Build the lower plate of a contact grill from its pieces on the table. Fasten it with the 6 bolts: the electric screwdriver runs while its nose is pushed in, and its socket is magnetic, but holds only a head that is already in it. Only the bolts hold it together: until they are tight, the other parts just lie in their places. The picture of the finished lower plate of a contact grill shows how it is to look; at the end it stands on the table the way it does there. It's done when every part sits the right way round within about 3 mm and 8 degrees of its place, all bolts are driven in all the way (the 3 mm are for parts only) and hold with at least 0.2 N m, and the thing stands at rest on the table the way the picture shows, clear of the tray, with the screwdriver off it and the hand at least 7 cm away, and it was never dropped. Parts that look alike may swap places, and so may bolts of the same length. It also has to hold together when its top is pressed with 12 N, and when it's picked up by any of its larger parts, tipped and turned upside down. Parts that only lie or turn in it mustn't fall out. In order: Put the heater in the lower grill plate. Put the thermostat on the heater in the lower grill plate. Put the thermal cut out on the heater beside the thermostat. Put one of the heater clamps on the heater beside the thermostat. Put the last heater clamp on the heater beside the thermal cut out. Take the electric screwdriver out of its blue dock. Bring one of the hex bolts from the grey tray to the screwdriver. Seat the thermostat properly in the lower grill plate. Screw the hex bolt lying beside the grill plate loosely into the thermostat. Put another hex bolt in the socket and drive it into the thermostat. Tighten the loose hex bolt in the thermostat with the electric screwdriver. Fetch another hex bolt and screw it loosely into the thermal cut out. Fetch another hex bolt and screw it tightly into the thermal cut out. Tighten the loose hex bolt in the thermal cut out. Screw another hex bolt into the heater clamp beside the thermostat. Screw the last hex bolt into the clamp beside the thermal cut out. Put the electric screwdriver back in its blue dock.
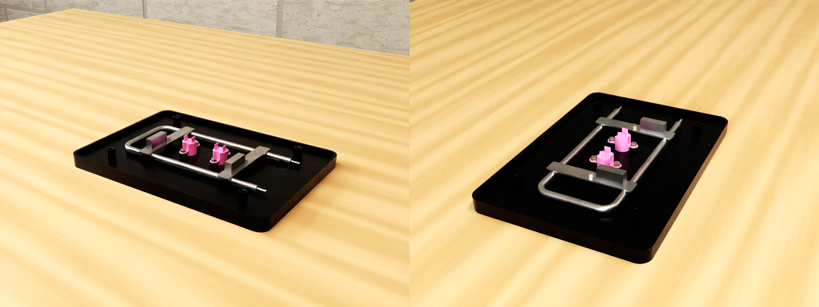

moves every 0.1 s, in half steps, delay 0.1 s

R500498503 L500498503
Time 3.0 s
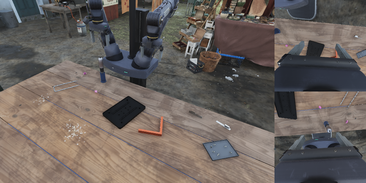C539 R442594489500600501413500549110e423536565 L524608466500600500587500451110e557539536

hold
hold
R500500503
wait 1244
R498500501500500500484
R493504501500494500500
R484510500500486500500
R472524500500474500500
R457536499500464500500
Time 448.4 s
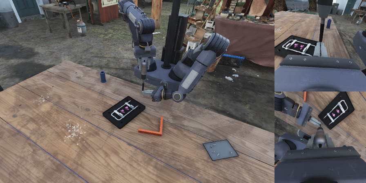C539 R512610438500600501401500486035e486543511 L513653437415527545547500588001e596567425

R500500503500536500500
R500500503500536503500
R500500503500538503500
R498500501498538501500 L501498502501500502500
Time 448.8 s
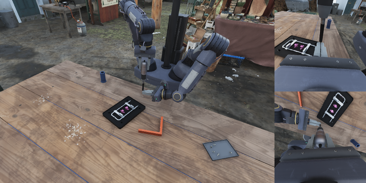C539 R512610438500600501401500512035e487542512 L513652437415527545547500588001e596567425

R498500501500538500500
R498500501501536502500
R500500503500536503500
R500500503500532503500
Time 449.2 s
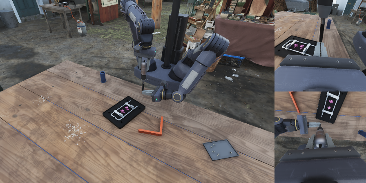C539 R512610438501600501408500538035e489542512 L513653437415527545547500588001e596567425

R501500502498524501500
R500500500498514501500
hold
hold
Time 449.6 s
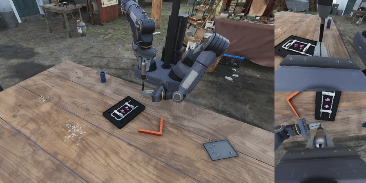C539 R512610438500600501414500552035e490542512 L513653437415527545547500588001e596567425

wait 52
L500496503498500501515
L500496503498500501507
hold
hold
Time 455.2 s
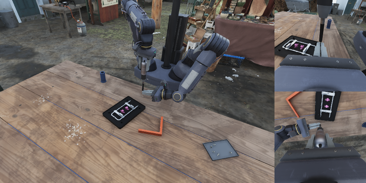C539 R512610438500600501414500552035e490542512 L513653437415527545546500589001e596567425

hold
L501500502
L504500499
L515498496
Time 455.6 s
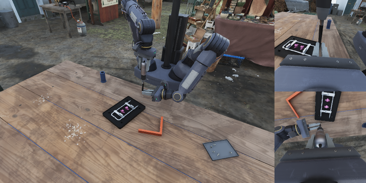C539 R512610437500600501414499552035e490541512 L513652437415526545547501588007e597567425

L528498487496502501500
L543498474483506501500
R497500500 L554502462464510504500
R489504493 L562508453445518507500
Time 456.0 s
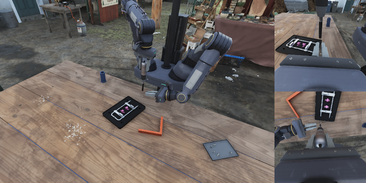C539 R512610437500600501414500552035e490541512 L520652433416530545549508587007e599566426

R474514485 L567512446434526508500
R456526472 L572510440427532509500
R440536459 L575510437424536509500
R428544448 L576512439424540509500
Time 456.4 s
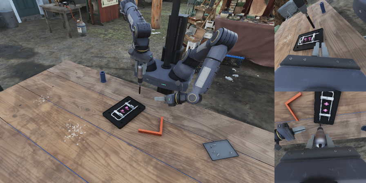C539 R506615433500600501414500552035e489543509 L534654421422545542562549562007e606562429

R428546448 L578514440427542506500
R437544456 L579514442429544505500
R454540470 L582514442433548504500e514496507
R472540485 L583512441434552503500
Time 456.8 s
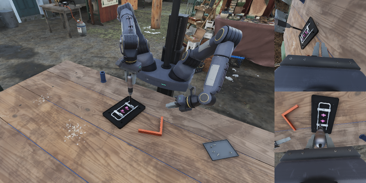C539 R492625422500600501414500552035e485549500 L551657408431563536569572508007e612560432

R488536495499500498500 L580510440436556501500
R494528500 L580510440438560500500
R498518501 L579512442442562499500
R498508501 L579512439445564497500
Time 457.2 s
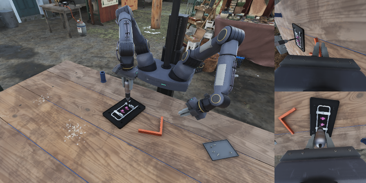C539 R489632421501600500414500552035e483552496 L568660396444577530559562449007e615560433

R498502501 L578512440446566495500
L575510437450568493500
L574508435452570493500
L575506434457572492500
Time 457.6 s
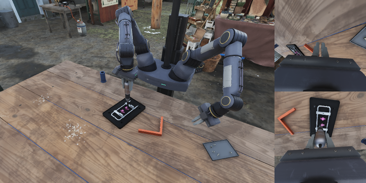C539 R489633420501600500414500552035e483553496 L584662382460589522525534409007e618562431

L578508437460572489500
L579508436463574487500
L581508438467576486500
L585506436470578483500
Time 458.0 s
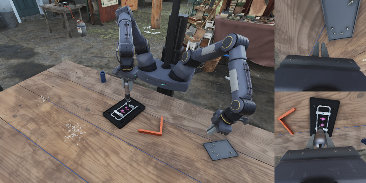C539 R489633420501600500414500552035e483553496 L601664368477596513475507403007e621567428

L580508440473576481500
L573514444476572481500
L560524453483560483500
L544534466488546486500
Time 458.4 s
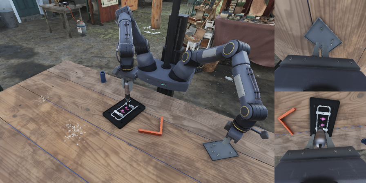C539 R489633420501600500414500552035e483553496 L617667356494600504429498429007e623573424

L528536477494532490500
L512530490496516495500
L504520499
L501510502
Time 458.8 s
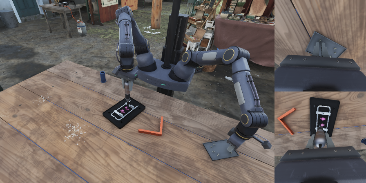C539 R489633420501600501414500552035e483553496 L623675351500600500417500445007e624580421

L500502503
hold
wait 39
R500498506
R500500506
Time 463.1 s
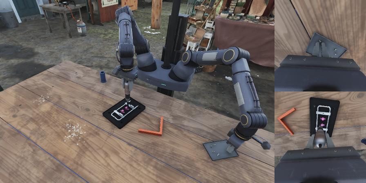C539 R489633420501600501414500552035e483553496 L623675351500600500417500444007e624580420

hold
R500500503
R501502504
R501504504
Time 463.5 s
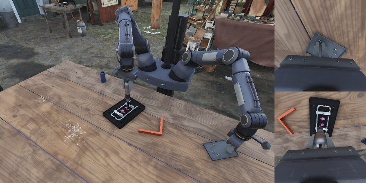C539 R489634421501600501414500552035e483553496 L623675351500600500417500444007e624580420

R498504504
R497502503
R498500501
hold
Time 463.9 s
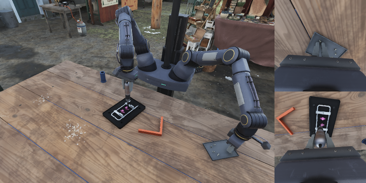C539 R489635421501600501414500552035e482553496 L623675351500600500417500444007e624580420

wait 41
R500498503
R501502504
R501504504
hold
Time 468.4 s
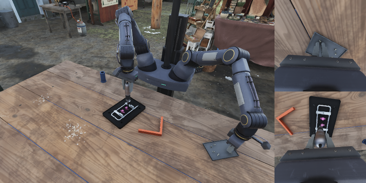C539 R489636421501600500414500552035e482553496 L623675351500600500417500444007e624580420

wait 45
R497498503
hold
hold
hold
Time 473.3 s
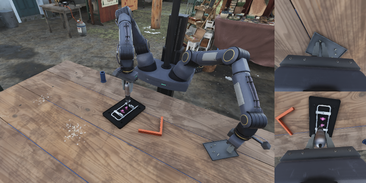C539 R489637421501600501414500552035e482553496 L623675351500600500417500444007e624580420

hold
hold
hold
hold
hold
hold
hold
hold
hold
hold
hold
hold
hold
hold
hold
hold
hold
hold
hold
hold
hold
hold
hold
hold
hold
hold
hold
hold
hold
hold
hold
hold
hold
hold
hold
hold
hold
hold
hold
hold
R500498503
R500500503
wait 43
R500500503
R500504503
R498506501
R498508501
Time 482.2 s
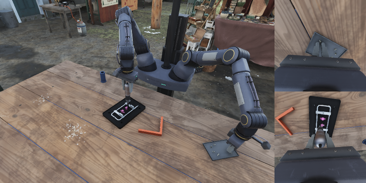C539 R489637421500600500414500552035e482553495 L623675351500600500417500444007e624580420

hold
hold
R501504504
hold
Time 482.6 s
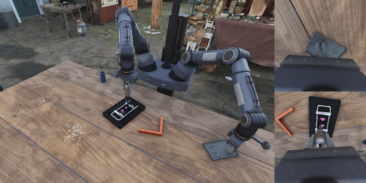C539 R489637421500600500414500552035e482553495 L623675351500600500417500444007e624580420

R501506504
hold
R498506504
hold
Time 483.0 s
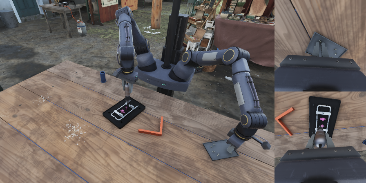C539 R489637421500600500414500552035e482553495 L623675351500600500417500444007e624580420

R500502503
R500498503
R500498503
R500500503
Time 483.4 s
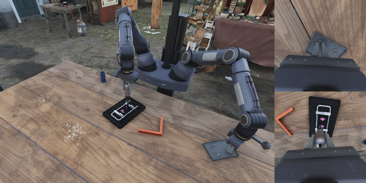C539 R489637421500600500414500552035e482553495 L623675351500600500417500444007e624580420

hold
hold
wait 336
R500496503 L500492503
R500486503 L498482504
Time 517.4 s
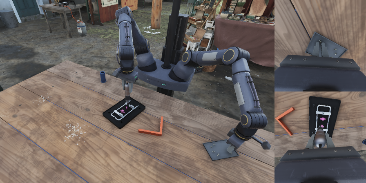C539 R489637421500600500414500552035e482553495 L623675351500600500417500444007e624580420

R500466506 L488470510500496500513
R500440506 L470460520500492500500
R489428512 L449460532500484500500
R465434521 L427468543500478500500
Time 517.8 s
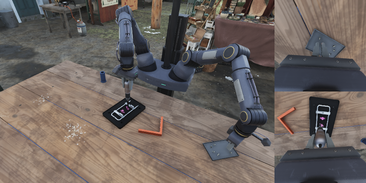C539 R489631421501600501414500552035e483552497 L620670353500600500418500442007e623576423

R439442533 L407478554500472500500
R417448544e469490544 L398486559500470500500
R411454549 L395490562500470500500
R419462547 L398492559500470500500e447466518
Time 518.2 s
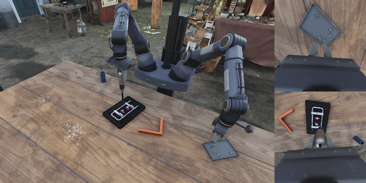C539 R475617428501600500414500552035e478548508 L599666364500600500433500426020e614563429

R438472539 L398492559500470500500
R458480525 L395496559502470499500
R476488515 L396496556502470499500
L399492551501470502500
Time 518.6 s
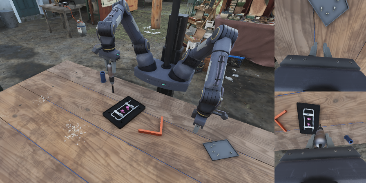C539 R464613435501600500414500552035e476547512 L580664375500600500448500415020e605559432

R498496504 L402488551500470503500
L403490550500470500500
L399494554500470500500
L399496556500470500500
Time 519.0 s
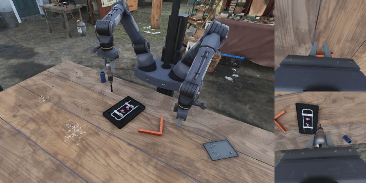C539 R463612435501600501414500552035e476547513 L559663386500600500468500405020e595556435

R501496502 L400494561501470502500
L397492561501470502500
L399492556500470500500
L400494552500470500500
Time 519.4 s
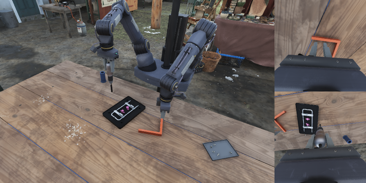C539 R463612435501600500414500552035e476547513 L538662397500600500489500401020e582554439

L402498551500470500500
L400498552501470502500
L397496555500470500500
L399492554500470500500e427518535
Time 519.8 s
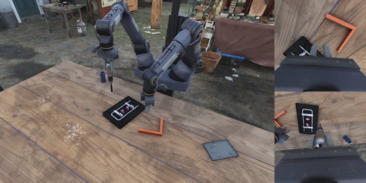C539 R463612435501600500414500552035e476547513 L514661410500600501514501401020e564557446

L403494553498472501500
L413500549500474503500
L431512542501478502500
L447526534500482500500
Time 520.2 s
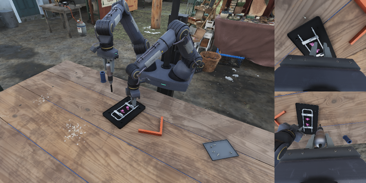C539 R463612435501600500414500552035e476547513 L496661419500600500531500405020e554560452

L468534521500490500500
L486534512
L498524504500498503500
hold
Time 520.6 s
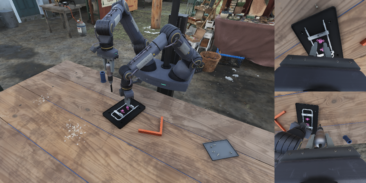C539 R463612435501600500414500552035e476547513 L488668424500600501539500408020e546566453

hold
L503498500
hold
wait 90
L503504500
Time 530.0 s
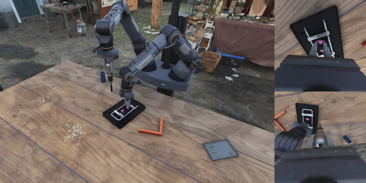C539 R463612435501600500414500552035e476547513 L488669424499600500540500408020e546566453

L503512500499500498500
L506518500
L503518500
L503516500
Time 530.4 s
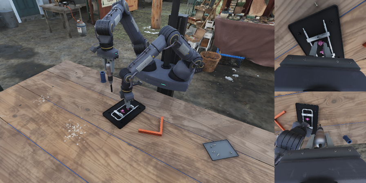C539 R463612435501600500414500552035e476547513 L488672424500600500540500408020e545567453

L500514500
L501508502
L501504502
hold
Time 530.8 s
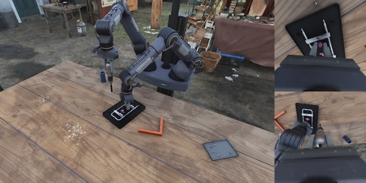C539 R463612435501600500414500552035e476547513 L488674424500600500540500408020e544569453

L503498500500500500480
hold
hold
hold
hold
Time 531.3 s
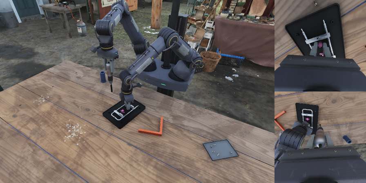C539 R463612435501600500414500552035e476547513 L488674424500600500540500408013e544569453

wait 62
L501498502
L500496500
L500496500498494501500
L502496499498484501500
L502498499500476500500
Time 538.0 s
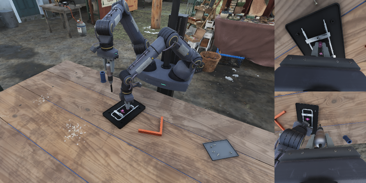C539 R463612435501600500414500552035e476547513 L488674424500600500541500409012e544569453

L502498499500468500500
L500500497497466500500
L500500497497464500500
L499498498499466498500
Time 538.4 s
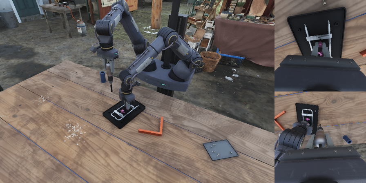C539 R463612435501600500414500552035e476547513 L487674423500600499559499419012e543569455

L499498498500472500500
L499498498500482500500
L501500502
hold
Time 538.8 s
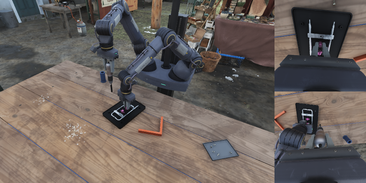C539 R463612435501600500414500552035e476547513 L487674423501600499574499433012e541569456

L504502502498500501500
hold
hold
L501500502
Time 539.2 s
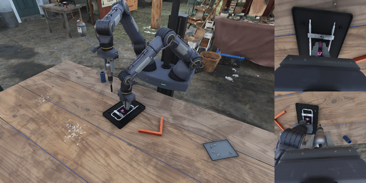C539 R463612435501600500414500552035e476547513 L487674423500600499575499434012e541569456

hold
hold
L501500502500500500500
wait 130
L503500500500500500515
L503500500500500500508
hold
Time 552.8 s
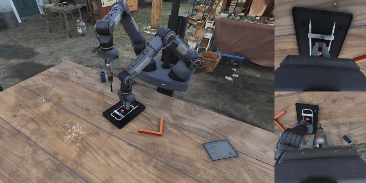C539 R463612435501600500414500552035e476547513 L487674423501600499575499434019e541569456

hold
L501494502
L501484502
L503472503
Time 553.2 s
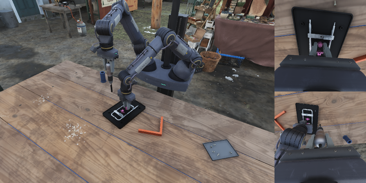C539 R463612435501600500414500552035e476547513 L487674423501600499575499434020e541569457

L505460503500502500500
L509460505500512500500
L514466507500530500500
L519476513500550500489
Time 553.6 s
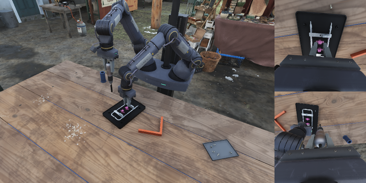C539 R463612435501600500414500552035e476547513 L488667424501600499571499429020e544566458

L524484516502566499500
L525488518502576499500
L527494519502580499500
L527498519502578499500
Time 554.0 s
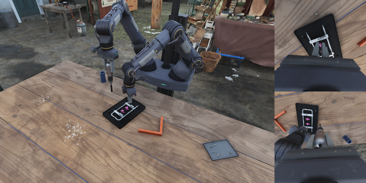C539 R463612435501600500414500552035e476547513 L493664428501600499522499402009e552560455

L527500519502578499500
L527500519500578500500e524490488
L524500519500578500500
L524502519502578499500
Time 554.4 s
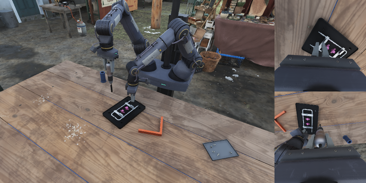C539 R463612435501600500414500552035e476547513 L498664431501600499472499404009e556558452

L525504518502578499500
L527504519503580500500
L525504518501578502500
L526506515500578500500
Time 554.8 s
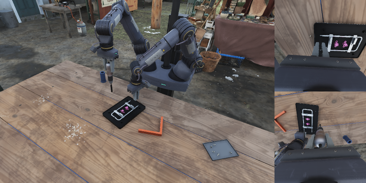C539 R463612435501600500414500552035e476547513 L503665435501600500425500434009e561557449

L524506516500578500500
L524508516500578500500
L525512518500580500500
L525516521502578499500
